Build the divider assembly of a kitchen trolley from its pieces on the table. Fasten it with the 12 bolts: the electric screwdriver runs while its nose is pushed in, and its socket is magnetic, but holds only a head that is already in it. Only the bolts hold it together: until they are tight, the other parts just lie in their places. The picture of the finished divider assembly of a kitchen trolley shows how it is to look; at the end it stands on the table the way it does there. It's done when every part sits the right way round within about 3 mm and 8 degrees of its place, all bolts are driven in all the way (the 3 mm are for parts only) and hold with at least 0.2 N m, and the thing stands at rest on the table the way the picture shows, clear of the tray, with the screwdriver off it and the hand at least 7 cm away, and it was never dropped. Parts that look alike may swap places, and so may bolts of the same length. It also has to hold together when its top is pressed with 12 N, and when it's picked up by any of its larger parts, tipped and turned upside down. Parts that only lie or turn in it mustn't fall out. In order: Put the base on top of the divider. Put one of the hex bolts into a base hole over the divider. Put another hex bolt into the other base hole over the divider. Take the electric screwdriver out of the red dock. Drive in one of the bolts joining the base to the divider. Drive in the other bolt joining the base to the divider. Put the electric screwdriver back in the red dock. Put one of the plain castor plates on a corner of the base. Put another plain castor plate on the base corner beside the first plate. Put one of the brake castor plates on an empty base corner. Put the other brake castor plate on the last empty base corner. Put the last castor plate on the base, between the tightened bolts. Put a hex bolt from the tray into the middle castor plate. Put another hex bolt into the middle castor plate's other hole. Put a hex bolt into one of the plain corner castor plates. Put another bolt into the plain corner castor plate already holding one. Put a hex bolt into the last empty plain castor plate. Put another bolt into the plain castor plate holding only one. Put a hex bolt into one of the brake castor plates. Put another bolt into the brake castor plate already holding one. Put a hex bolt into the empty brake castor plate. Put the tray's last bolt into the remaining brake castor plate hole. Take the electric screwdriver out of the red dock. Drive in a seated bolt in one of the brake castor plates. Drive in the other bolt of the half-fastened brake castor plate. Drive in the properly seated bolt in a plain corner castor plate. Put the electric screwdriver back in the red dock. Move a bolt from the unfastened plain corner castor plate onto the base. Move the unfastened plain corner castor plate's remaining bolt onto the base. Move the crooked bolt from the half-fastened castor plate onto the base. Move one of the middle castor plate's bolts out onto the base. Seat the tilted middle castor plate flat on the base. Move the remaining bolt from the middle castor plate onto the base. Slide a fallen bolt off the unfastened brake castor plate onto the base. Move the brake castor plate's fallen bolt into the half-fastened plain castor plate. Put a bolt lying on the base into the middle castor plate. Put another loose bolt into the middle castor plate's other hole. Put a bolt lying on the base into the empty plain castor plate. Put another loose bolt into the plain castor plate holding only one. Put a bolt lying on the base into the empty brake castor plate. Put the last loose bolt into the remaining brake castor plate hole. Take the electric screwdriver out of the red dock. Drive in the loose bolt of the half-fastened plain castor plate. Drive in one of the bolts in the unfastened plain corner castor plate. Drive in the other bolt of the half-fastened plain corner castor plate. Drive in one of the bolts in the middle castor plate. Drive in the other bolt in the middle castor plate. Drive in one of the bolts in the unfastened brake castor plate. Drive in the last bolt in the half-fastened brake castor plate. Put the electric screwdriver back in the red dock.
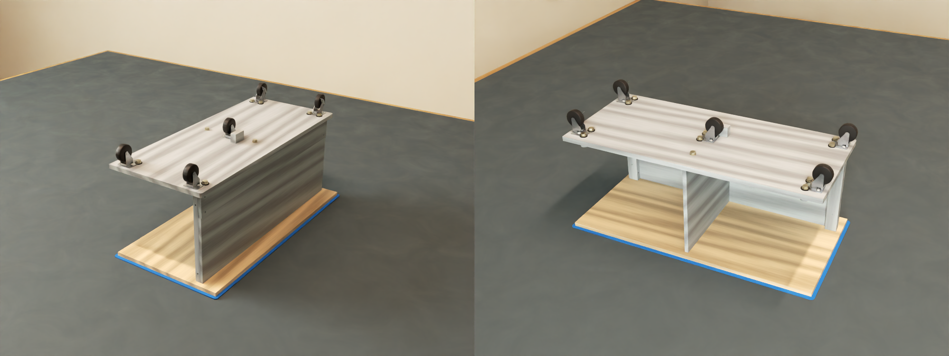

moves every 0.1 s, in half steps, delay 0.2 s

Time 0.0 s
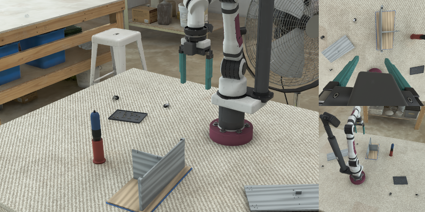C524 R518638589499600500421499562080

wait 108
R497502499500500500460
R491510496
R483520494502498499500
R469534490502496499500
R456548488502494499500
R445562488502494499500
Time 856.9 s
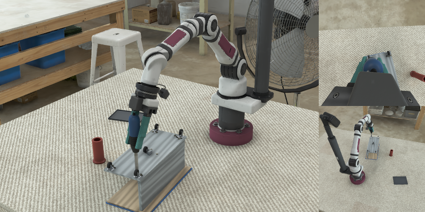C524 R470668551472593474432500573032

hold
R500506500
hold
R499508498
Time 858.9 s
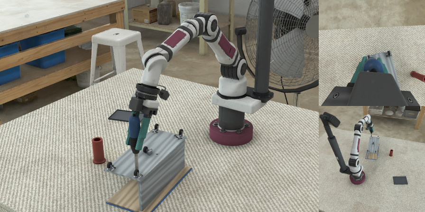C524 R470669551472593474432500573032

hold
hold
R499506498
hold
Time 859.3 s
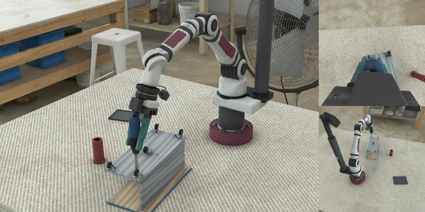C524 R470669551472592474432500573032

hold
R500508500
hold
hold
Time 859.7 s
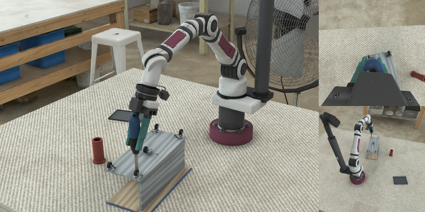C524 R470669551472593475432500573032

hold
hold
hold
hold
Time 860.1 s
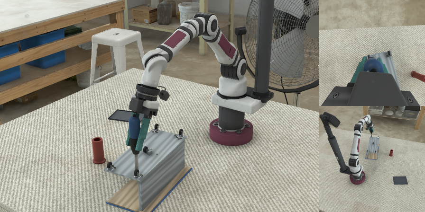C524 R470669551472593474432500573032

hold
R500508500
hold
hold
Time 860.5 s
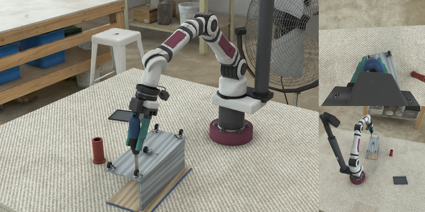C524 R470669551472593474431500573032

hold
hold
R499508498
hold
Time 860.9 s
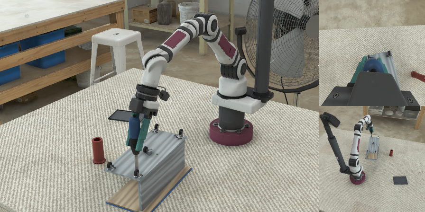C524 R470669551472592474432500573032

hold
hold
hold
hold
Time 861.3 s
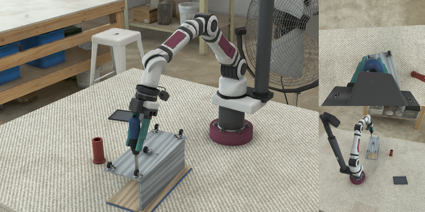C524 R470669551472593474432500573032

hold
hold
hold
hold
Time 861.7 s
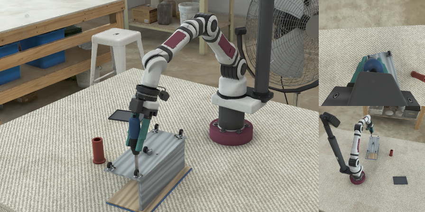C524 R470669551472593474432500573032

hold
hold
hold
hold
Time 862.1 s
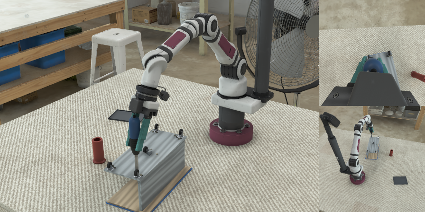C524 R470669551472593474432500573032

hold
hold
hold
hold
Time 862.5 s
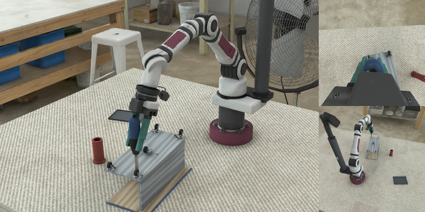C524 R470669551472593474432500573032

hold
hold
hold
hold
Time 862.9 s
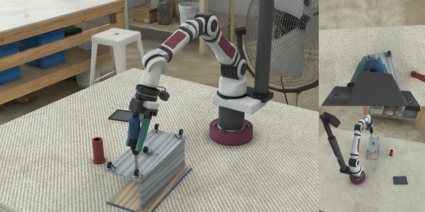C524 R470669551472593474432500573032

hold
hold
hold
hold
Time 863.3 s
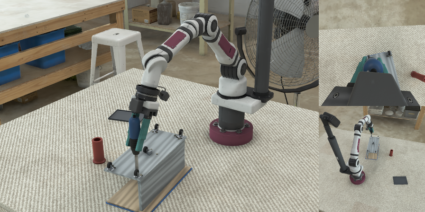C524 R470669551472593474432500573032

hold
hold
hold
hold
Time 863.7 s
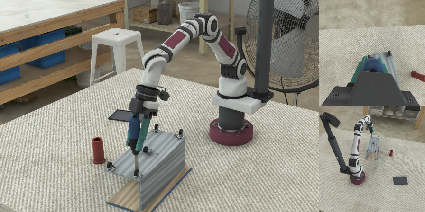C524 R470669551472593474432500573032

hold
hold
hold
hold
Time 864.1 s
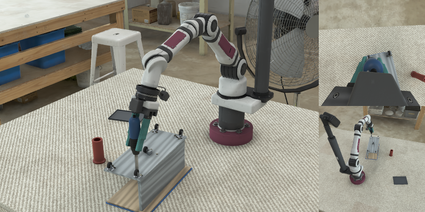C524 R470669551472593474432500573032

hold
hold
hold
hold
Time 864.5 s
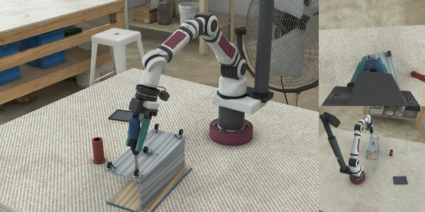C524 R470669551472593474432500573032

hold
hold
hold
hold
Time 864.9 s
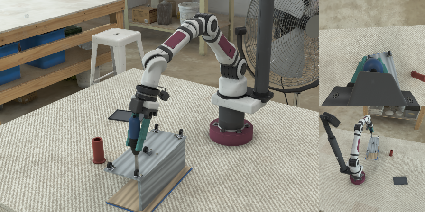C524 R470669551472593474432500573032

hold
hold
hold
hold
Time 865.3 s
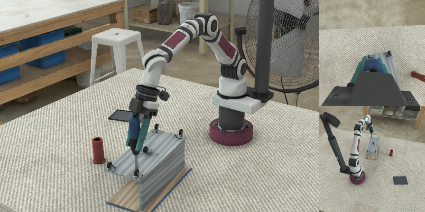C524 R470669551472593474432500573032

hold
hold
hold
hold
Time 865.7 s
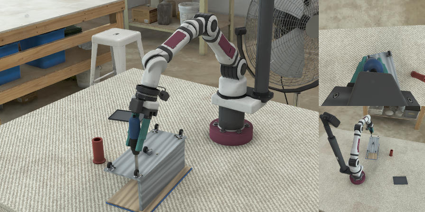C524 R470669551472593474432500573032

hold
hold
hold
hold
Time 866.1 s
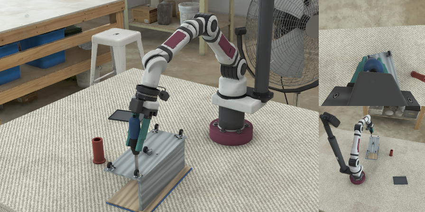C524 R470669551472593474432500573032

hold
hold
hold
hold
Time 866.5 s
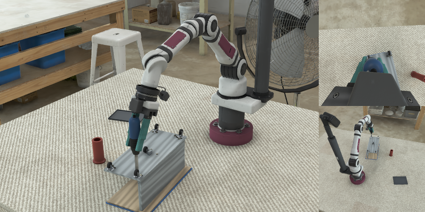C524 R470669551472593474432500573032

hold
hold
hold
hold
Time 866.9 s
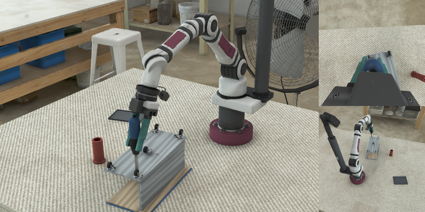C524 R470669551472593474432500573032

hold
hold
hold
hold
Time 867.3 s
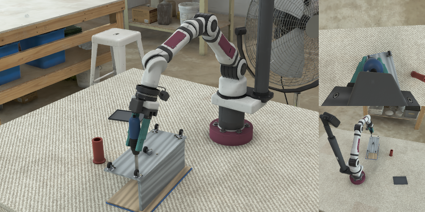C524 R470669551472593474432500573032

hold
hold
hold
hold
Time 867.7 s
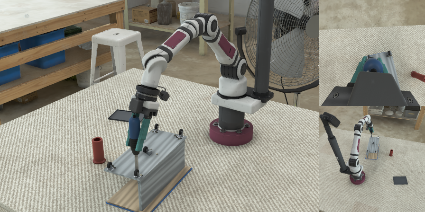C524 R470669551472593474432500573032

hold
hold
hold
hold
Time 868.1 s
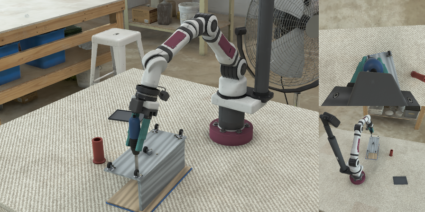C524 R470669551472593474432500573032

hold
hold
hold
hold
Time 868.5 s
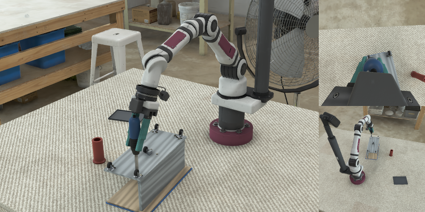C524 R470669551472593474432500573032

hold
hold
hold
hold
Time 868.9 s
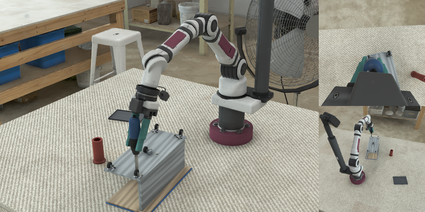C524 R470669551472593474432500573032

hold
hold
hold
hold
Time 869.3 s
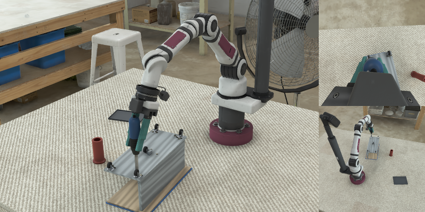C524 R470669551472593474432500573032

R500504500
R500498500
R500492500
R498482501502502499500
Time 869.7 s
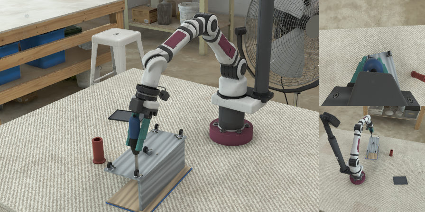C524 R470669551472592474432500573032

R496470505
R488462519500504500500
R478464534500508500500
R465472552500514500500
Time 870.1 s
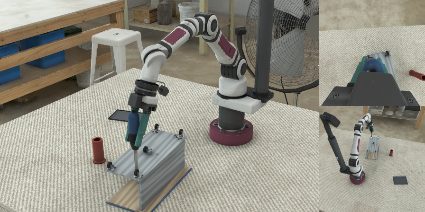C524 R469665552472593475433500574032

R454484568500516500500
R448494581500520500500
R445502585503522501500
R445510589503522501500
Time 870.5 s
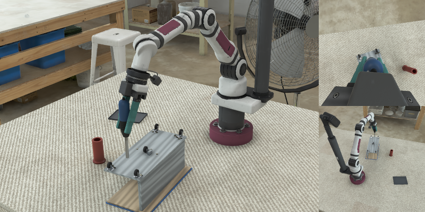C524 R461660564470593477440501580032

R446514591501520502500
R449516592500522500500
R453514594502522499500
R456514595502522499500
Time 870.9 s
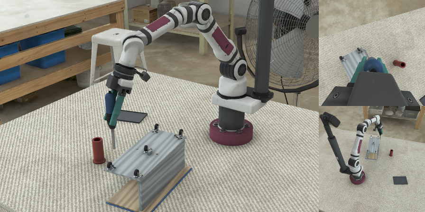C524 R449663583467593482453500588032

R458516596503522501500
R461516596503522501500
R462516598501522502500
R466518593501522502500
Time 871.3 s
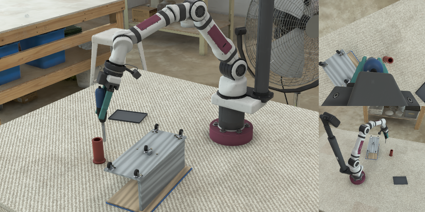C524 R439666603465593488468500595032

R471522586503520501500
R479526572502516499500
R484526553500512500500
R490524531
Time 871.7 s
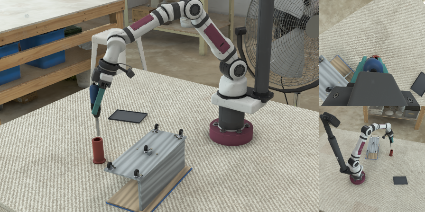C524 R432671621463593494482500598032

R496518514
R500510504502502499500
hold
hold
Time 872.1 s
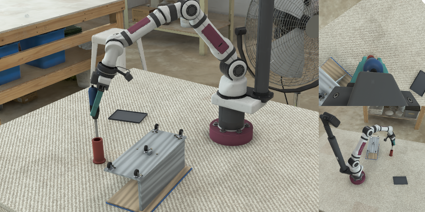C524 R430675627463593495486500599032

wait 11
R500500500
R500504500
R500512500
R499520498
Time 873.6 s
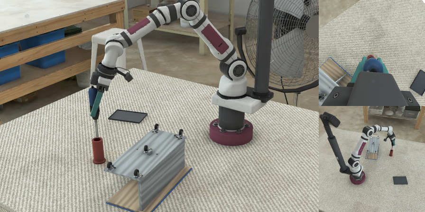C524 R430676627463593496487499599032

R499528498
R500534500
R501542502
R501546502
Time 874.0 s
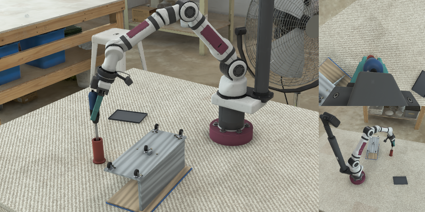C524 R430680627463593496487499599032

R500546500
R502540499
R502534499
R502526499
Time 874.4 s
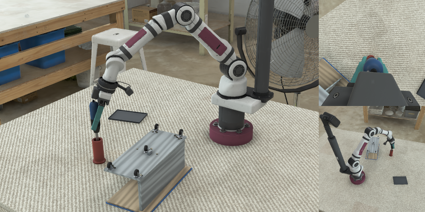C524 R430690627463593496487499599032

R500520500
R500516500
R500512500
R500508500
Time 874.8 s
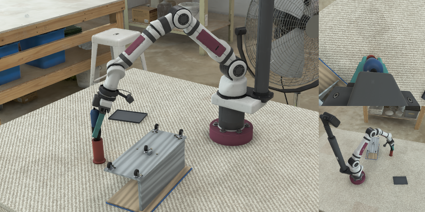C524 R430696627463593496487500599032

R500504500
R500502500
hold
hold
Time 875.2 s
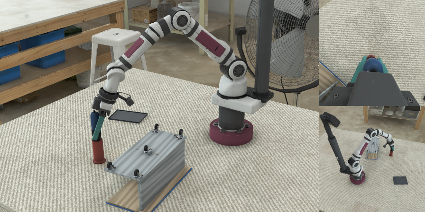C524 R430698627463593496487499599032

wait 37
R500502500498500501520
hold
R500502500500500500500
hold
hold
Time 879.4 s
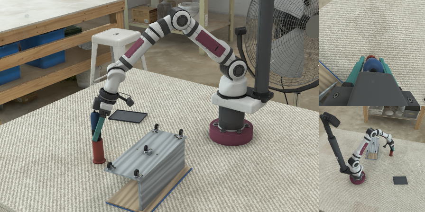C524 R430699627463593495487500599052

R503494501
R507486500
R514472501
R520456502
